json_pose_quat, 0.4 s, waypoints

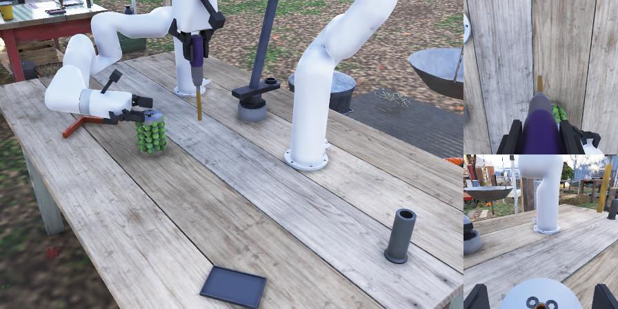R 405 5 135, -76 63 -12, 64 77 0, 89. L 344 208 352, 0 0 -100, 100 0 0, 34. Camera 860 1068 644, -50 -70 -51, -81 59 0
{"right": {"position": [0.405, 0.005, 0.135], "rotation": [0.624, -0.255, -0.703, -0.225], "gripper": 0.089}, "left": {"position": [0.344, 0.208, 0.352], "rotation": [0.003, 0.709, 0.706, 0.000], "gripper": 0.034}}

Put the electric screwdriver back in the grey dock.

{"right": {"position": [0.454, -0.035, 0.166], "rotation": [0.624, -0.255, -0.704, -0.225]}, "left": {"position": [0.317, 0.303, 0.353], "rotation": [0.001, 0.708, 0.706, 0.000], "gripper": 0.018}}
